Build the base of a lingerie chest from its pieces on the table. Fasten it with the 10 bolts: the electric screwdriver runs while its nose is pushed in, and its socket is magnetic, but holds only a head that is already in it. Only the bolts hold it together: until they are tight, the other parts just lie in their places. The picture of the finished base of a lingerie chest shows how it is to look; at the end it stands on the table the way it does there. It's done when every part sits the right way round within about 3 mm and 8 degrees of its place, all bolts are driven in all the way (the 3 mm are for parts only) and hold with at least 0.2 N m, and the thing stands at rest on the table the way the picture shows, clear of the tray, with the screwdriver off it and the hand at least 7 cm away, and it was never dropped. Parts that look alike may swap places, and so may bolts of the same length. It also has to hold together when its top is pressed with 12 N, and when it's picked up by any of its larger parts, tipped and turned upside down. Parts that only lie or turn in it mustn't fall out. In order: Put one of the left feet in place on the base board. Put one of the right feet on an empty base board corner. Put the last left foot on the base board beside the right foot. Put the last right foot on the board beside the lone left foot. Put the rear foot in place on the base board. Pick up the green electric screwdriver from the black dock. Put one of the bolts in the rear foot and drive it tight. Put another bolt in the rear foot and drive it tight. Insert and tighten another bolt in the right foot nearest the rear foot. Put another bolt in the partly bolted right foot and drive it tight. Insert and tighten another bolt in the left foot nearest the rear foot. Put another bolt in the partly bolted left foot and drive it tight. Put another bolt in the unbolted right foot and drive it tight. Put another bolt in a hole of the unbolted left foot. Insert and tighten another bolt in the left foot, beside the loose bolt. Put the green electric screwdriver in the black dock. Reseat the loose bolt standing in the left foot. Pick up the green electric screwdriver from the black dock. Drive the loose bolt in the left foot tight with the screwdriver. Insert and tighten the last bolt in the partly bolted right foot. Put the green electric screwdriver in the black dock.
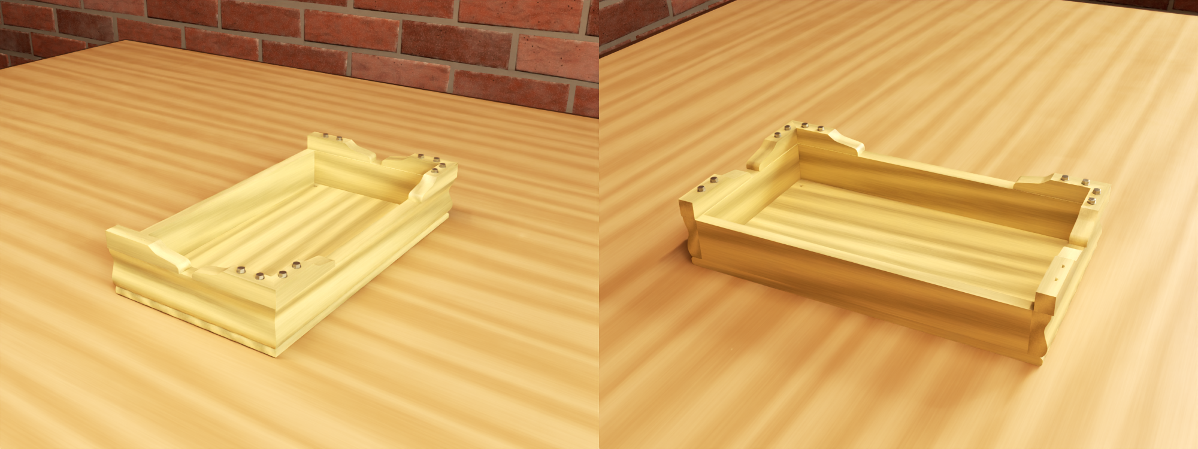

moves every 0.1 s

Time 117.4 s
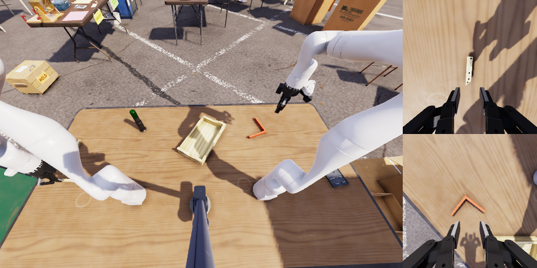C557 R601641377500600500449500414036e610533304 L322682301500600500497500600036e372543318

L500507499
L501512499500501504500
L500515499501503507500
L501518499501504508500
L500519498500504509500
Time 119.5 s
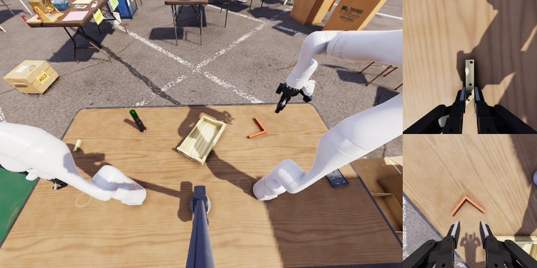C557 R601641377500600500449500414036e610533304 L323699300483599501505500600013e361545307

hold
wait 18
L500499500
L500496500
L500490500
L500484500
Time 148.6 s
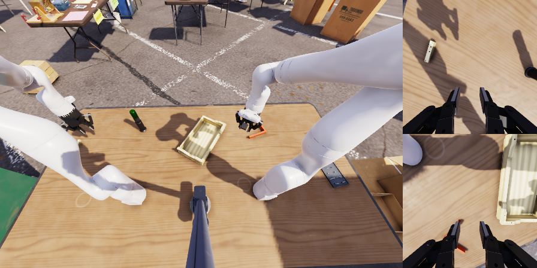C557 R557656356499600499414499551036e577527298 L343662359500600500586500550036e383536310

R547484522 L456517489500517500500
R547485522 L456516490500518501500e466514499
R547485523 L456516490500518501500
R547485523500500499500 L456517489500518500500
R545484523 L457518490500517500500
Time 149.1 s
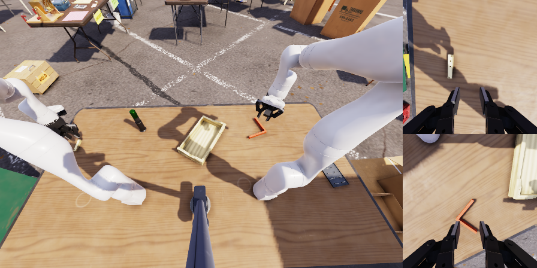C557 R584647369499600499414500551036e580528300 L318672353501600499599500516036e365544310

R540485520 L461517492501514500500
R535488516 L466515493501510501500
R527491512 L473514494500506501500
R521494510 L481514497
R514496507501500499500 L489512498500501500500
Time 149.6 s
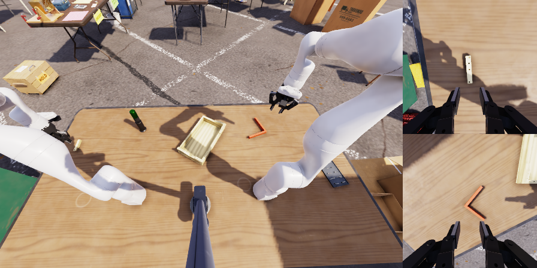C557 R599641376499600499414500551036e582529307 L303680350500600500600500503036e352552309

R510497504 L495509498
R505498502 L499505500
L500503500
L500502500
R500500501
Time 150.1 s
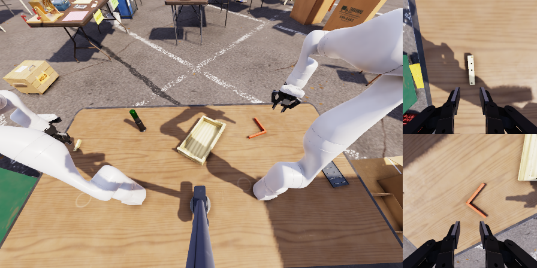C557 R601641377500600500414500551036e582529307 L302682349500600500600500503036e350554310

hold
R500500500
hold
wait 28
L500502502
L500504504499499500500
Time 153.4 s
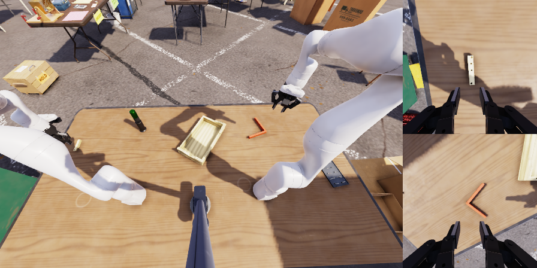C557 R601641377500600500414500551036e582529307 L302682350500600500600500503036e350554310

L501507508497499500500
L500510510496498500500
L500514514494498500500
L501519516492497499500
L502519517491497499500
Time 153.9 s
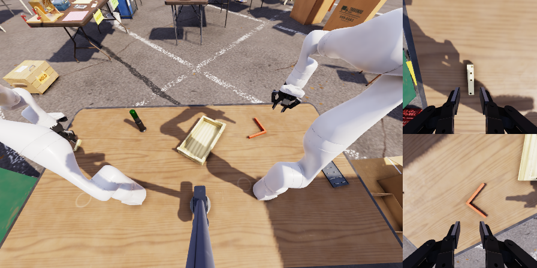C557 R601641377500600500414500551036e582529307 L303689356501600491600499506036e348561321

L500518512492497500500
L500515509495499501500
L501513506497499500500
L500511503
L499508501
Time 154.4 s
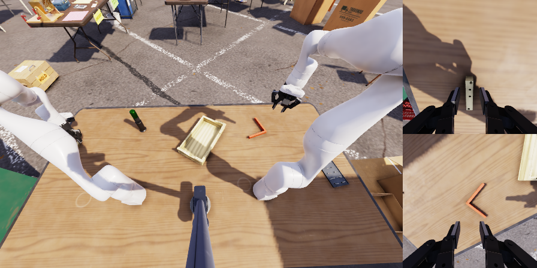C557 R601641377500600500414500551036e582529307 L303696360502598482600500510036e346569331

L500506500
L500505500
hold
L500502500
L500501500
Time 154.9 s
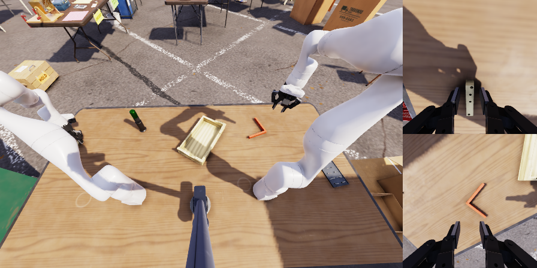C557 R601641377500600500414500551036e582529307 L303699360502598483600500510036e346570332

L500501500500500500464
hold
hold
hold
hold
hold
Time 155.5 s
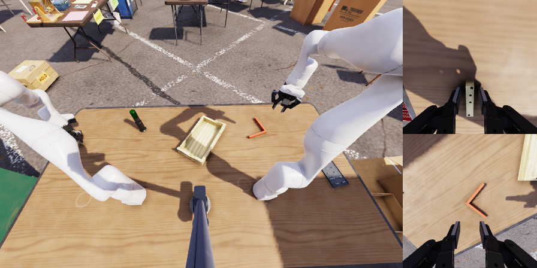C557 R601641377500600500414500551036e582529307 L303699360502598483600500510022e346571332

hold
hold
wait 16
L500497500
L500494500
L500487500
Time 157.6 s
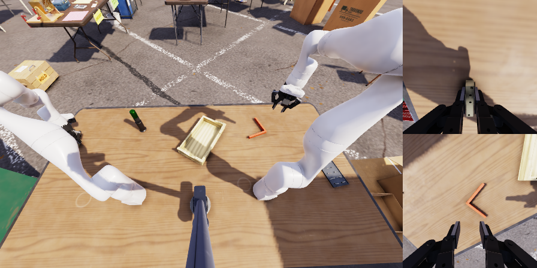C557 R601641377500600500414500551036e582529307 L303698360502598483600500510013e346570331

L501481500
L506474502500501500500
L514470503500501498500
L526468505500503495500
L535467505500505493500
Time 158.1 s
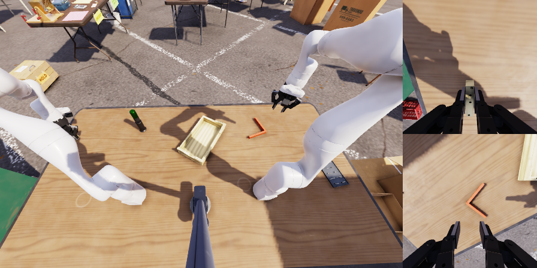C557 R601641377500600500414500551036e582529307 L308684361504598483600497508013e351562328

L541471507501507490500
L543474507502507487500
L543478506502508485500
L543478506503508485500
L544480507504508485500
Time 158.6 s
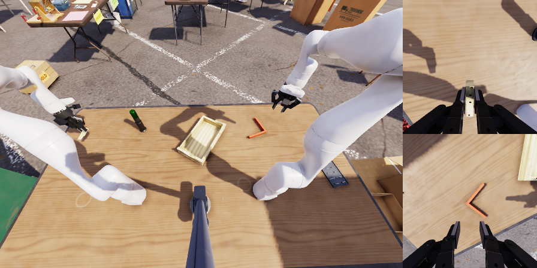C557 R601641377500600500414500551036e582529307 L329672364520597485598479494013e356555323

L544480506504508486500
L544479507504509486500
L545479507505508485500
L545480507505508485500
L544480507506507486500
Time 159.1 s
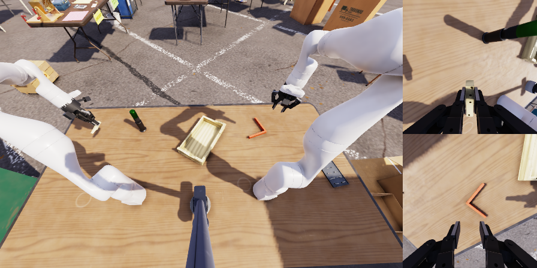C557 R601641377500600500414500551036e582529307 L354660368543589488586455476013e357552319

R497500500 L544480508506507486500
R494500501500501501500 L544480507506507486500e496499492
R487500502500502502500 L545481508507507486500
R483500502499503503496 L545481508507507486500
R477500502499506507500 L546483507508507486500
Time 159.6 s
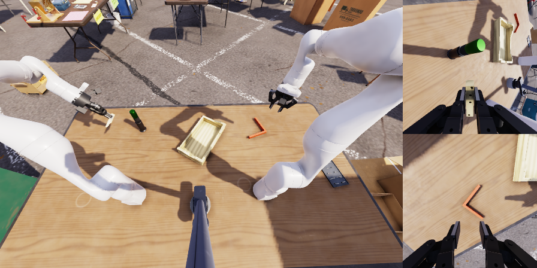C557 R596641377497600500415498553036e581529308 L378649372562578490569440459013e357551316

R474500503499510511500 L547485508508506486500
R469500504497513514500 L547487507508505486500
R464500504496516517500 L546489507508505486500
R462500504494518519500 L547490507509505486500
R462500503493518520500 L547491508510505487500
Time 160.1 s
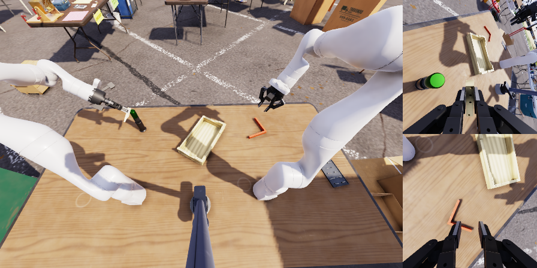C557 R581641379475597498431484570032e583530313 L400643375577564493550433445013e355552316

R463500504492517521500 L547492508510504487500
R462499504491517521500 L547493508510504487500
R462499504489516520500 L547494508510504487500
R462499505488516520500 L548495508510503487500
R462499504487515520500 L548495509510502487500
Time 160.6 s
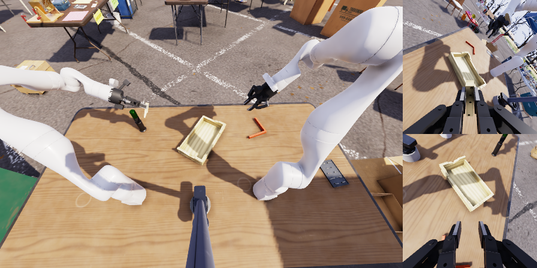C557 R561640381443582495462479590032e586533323 L425639379589546495529436429013e351557320

R462499504487514520500 L547495509510502487500
R462498504486513519500 L547495509510502487500
R463498504484512519500 L548495508511501487500
R463498504483511520500 L548495508511501487500
R464499504483510520500 L548495508511500488500
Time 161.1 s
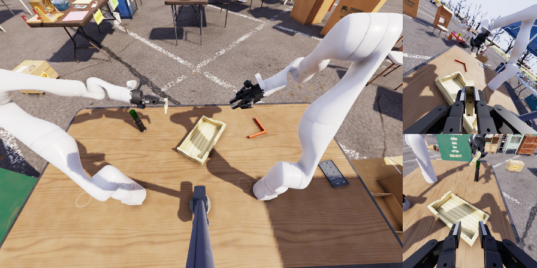C557 R540639384416553493492499600032e589540337 L453635384597522497510447416013e346570331

R464499503482509519500 L549496508510500489500
R463499504482508519500 L551496507508500490500
R462499504481507519500 L548498506506499493500
R463500504481505519500 L542499505503499496500
R465499502484503516500 L533500504502499498500
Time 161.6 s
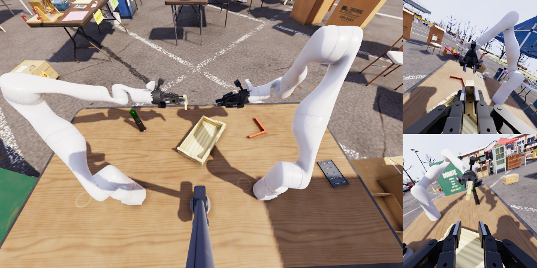C557 R520639386402520493500531595032e591553355 L478633387600507499502457410013e347585346

R467500501488502512500 L525501502
R470499499493502507500 L518502501500499500500
R474502499497501503500 L512502500
R481501499 L506502500
R488501499 L504501500
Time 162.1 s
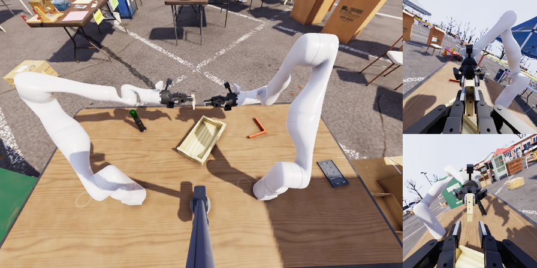C557 R506639386401508493497542591032e587560362 L487634388600507499502458409013e350588352

R494500500
R495500499
hold
hold
hold
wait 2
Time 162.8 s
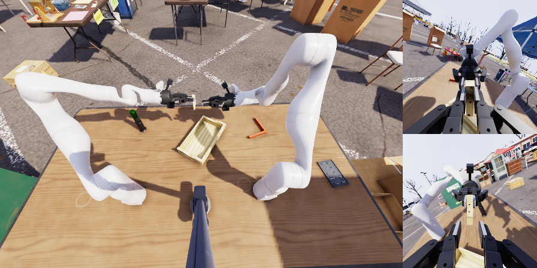C557 R504639386401508493497542591032e586560362 L487634388600507500503458409013e350588352

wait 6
R499500500
R497500500
R493501499
R487501499
R484501499
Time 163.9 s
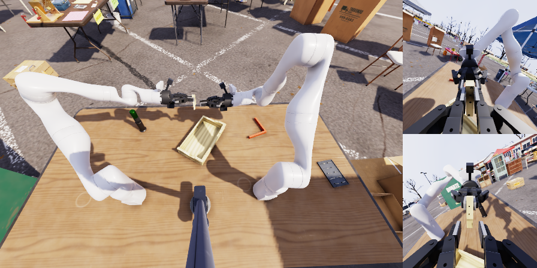C557 R500639386401508493497542591032e585560363 L487634388600507500503458409013e350588352

R484501498500500499500
R487502498
R490501499
R492501500
R494500500
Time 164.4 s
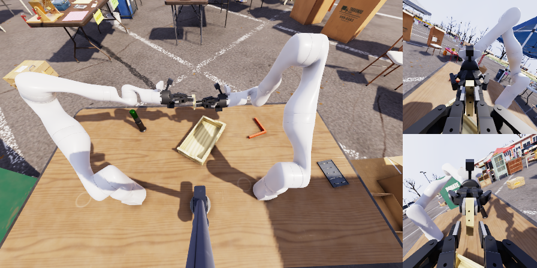C557 R494640385401509493497542591032e581560363 L487634388600507500503458409013e350588352

R496500500
R498500500
hold
R499500500
R500500500500500500468
R500500500
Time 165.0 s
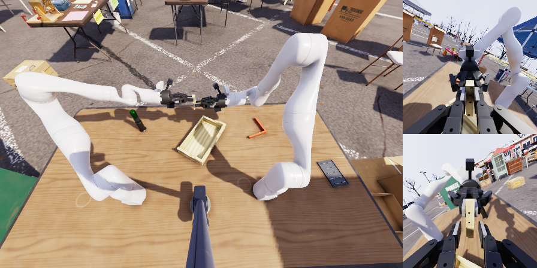C557 R493640385401509493497542591032e580560363 L487634388600507500503458409013e350588352

hold
hold
hold
hold
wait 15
L500500500500500500521
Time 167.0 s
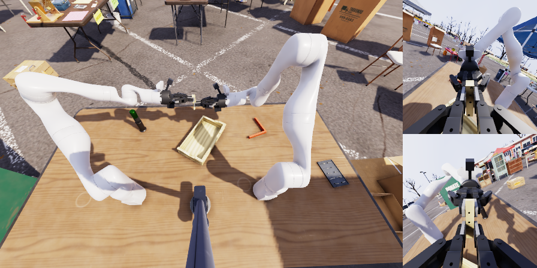C557 R493640385401509493497542591013e580560363 L487634388600507500503458410013e350588352

hold
hold
hold
L499500500
L496500500
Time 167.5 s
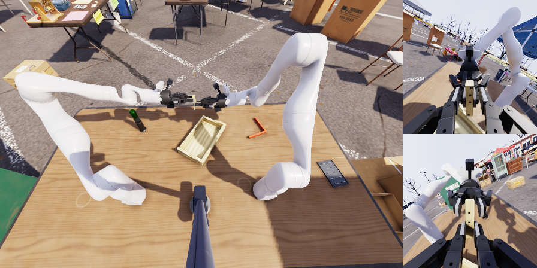C557 R493640385401509493497542591013e580560363 L487634388600507499502458410034e350588352

L492500500
L485499500
R501500500 L479498500500500501505
R504500501 L472499499500500505500
R507500501 L467501497500500509500
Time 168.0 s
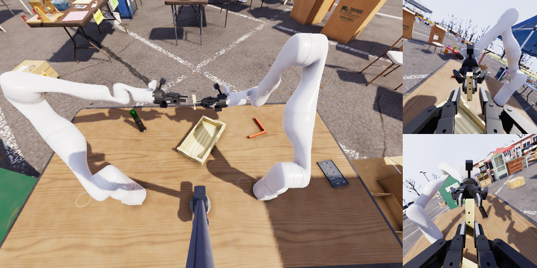C557 R493640385401509493497542591013e581560363 L478633388600510500504458410034e347583346

R512503503500500498500 L463502496500500516500
R514507505500500495500 L461503495500501522497
R514512507500500489500 L461502493500501525500
R511517507499499483500 L459504493500500525500
R510521509499500476500 L461505491500501525500
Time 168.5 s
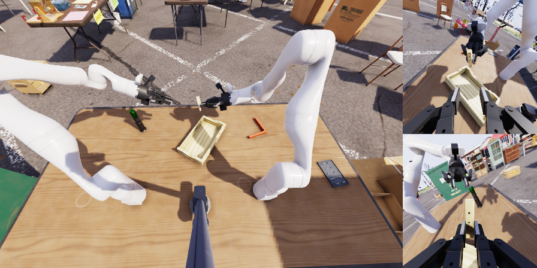C557 R501646388404527492505543590013e581556359 L456635384588548500521463410036e359554326

R510523510499501472500 L461506491500501526500
R510523511500502470500 L461506490500501526500
R510524511500502470500e456480468 L460505490500500525500
R510523511501502470500e444488470 L461505490500501525500
R508522510501502471500e440495472 L462505491500501525500
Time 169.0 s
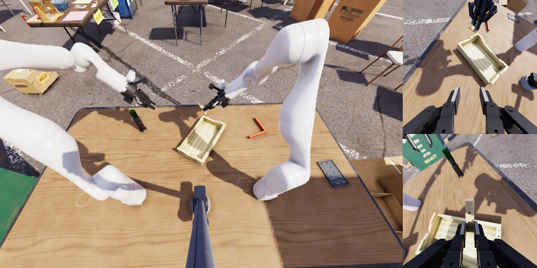C557 R506659394430571495529535589013e562546344 L435638379558581500534476409036e379537311

R508521510501503472500e440502475 L463504491499500524500
R507522508500503473500e442508479 L464504491499500523500
R507522508501502473500 L465503492500501523500
R507522508501502474500 L466503492500501523500
R506522507501503475500 L467503492500500522500
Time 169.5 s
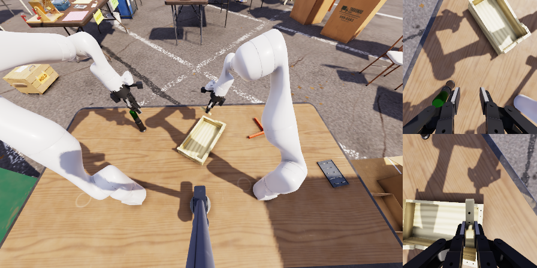C557 R510669399469595498546517587013e536549335 L416640374522598500541490409036e393531303

R506522506501503476500 L469503492500500520500
R505521505501502478500 L472502493500501516500
R505520504501501482500 L476502493500501512500
R503520502501501488500 L481502495500500507500
R502518501 L487501497500500504500
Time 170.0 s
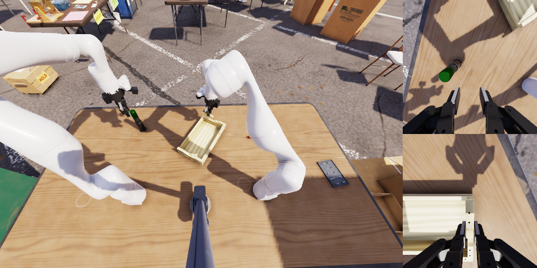C557 R513679401499600501551500586013e517561332 L403641371501600500542499409036e399529300

R502516500500500498500e490511503 L491501498
R501513500 L496500498
R499510499 L497500499
R499506500
R501505500
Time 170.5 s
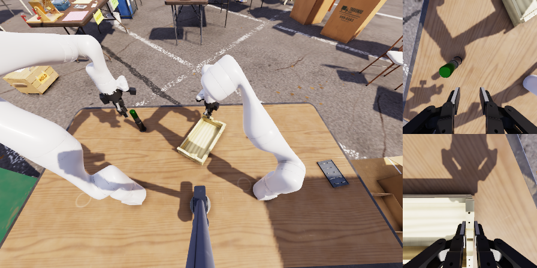C557 R513685401499600500551500586013e514564333 L401641371500600500542500409036e399529299

R501503500
R500502500
hold
hold
R500500500
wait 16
R500501500
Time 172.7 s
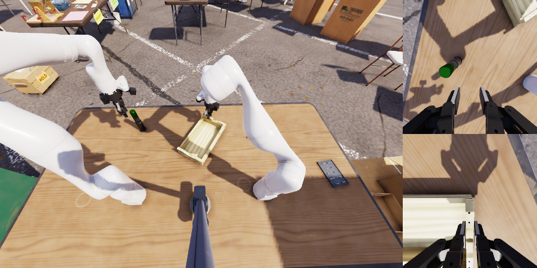C557 R513685401499600500551500586013e514565334 L401641371500600500542500409036e399529299

hold
R500502500
hold
R500502500
hold
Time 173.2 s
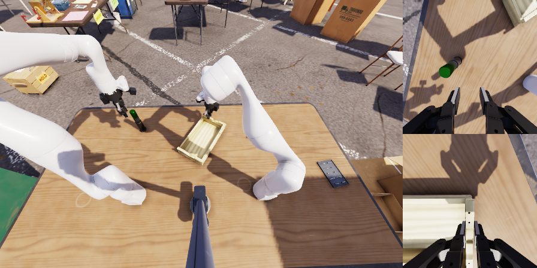C557 R513686401499600500551500586013e514565334 L401641371500600500542500409036e399529299

hold
R499500500
hold
R500501500500500499500
R500502500
R500503500
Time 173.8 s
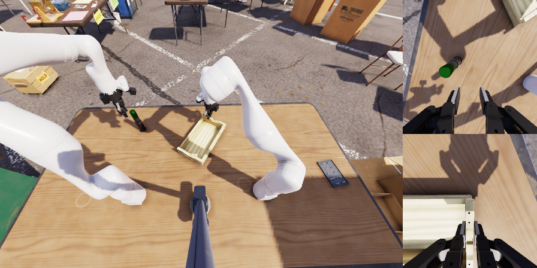C557 R513687401500600500551500586013e513566334 L401641371500600500542500409036e399529299

R500502500
R500503500
R500503500500500500500
hold
hold
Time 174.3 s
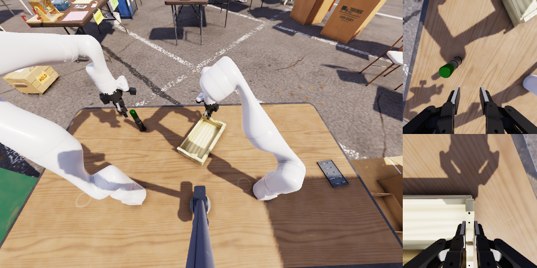C557 R513687401500600500551500586013e513566334 L401641371500600500542500409036e399529299

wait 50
R500502500500500500514
R500502500500500500511
hold
hold
hold
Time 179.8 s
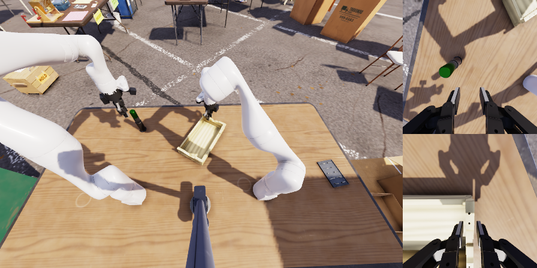C557 R513688401500600500551500586024e513566334 L401641371500600500542500409036e399529299

R500496500 L500500503
R500492500 L499499505500502500500
R501485500 L498499508500506500500
R504480498500500500488 L497498510501509500500
R513477494500501500500 L496498513500513500500
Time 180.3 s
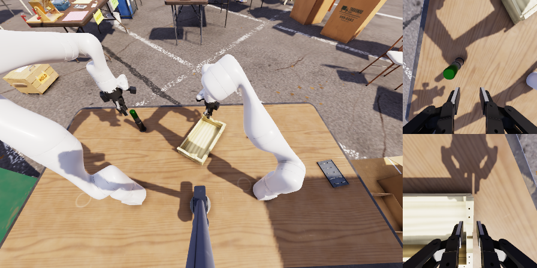C557 R513683401500600500551500586024e515563332 L401641373500600500537500407036e397530301

R524479488500503500500 L496498516500517500519
R537484483500507501500 L495499521500521500500
R544489480499511502500 L494499524500523500500
R547495479499515503500 L495501522500522500500
R545498479499517503500 L496503519500519500500
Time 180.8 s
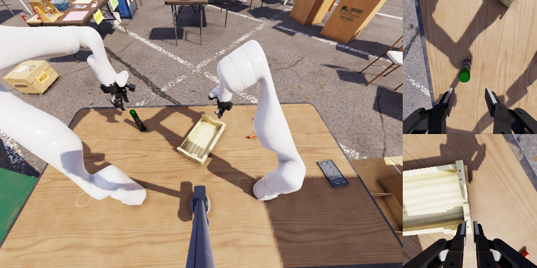C557 R532675392497600500563502577012e525551327 L398640384500600500499500400055e390534311

R544499480498518503500 L497507515500513500500
R544500480498518503500 L498510511500507500500
R544500480498518503500 L499509506
R545501479498518502500 L499507502
R546501480497518502500e519494506 L500505500
